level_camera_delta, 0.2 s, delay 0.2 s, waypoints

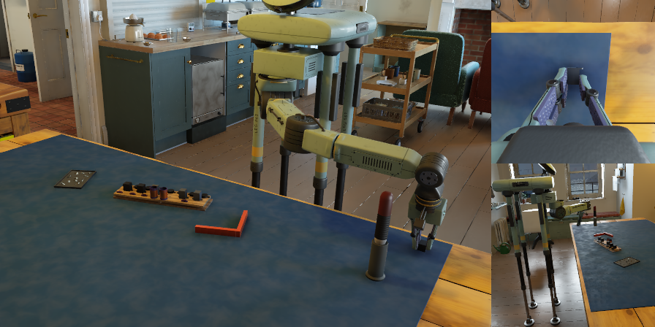R 502 678 1148, 15 96 23, 84 0 -54, 20. Base. Camera 707, 1 37 93, 100 -2 0

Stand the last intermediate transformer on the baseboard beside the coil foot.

R500485500499500500491 B500500500
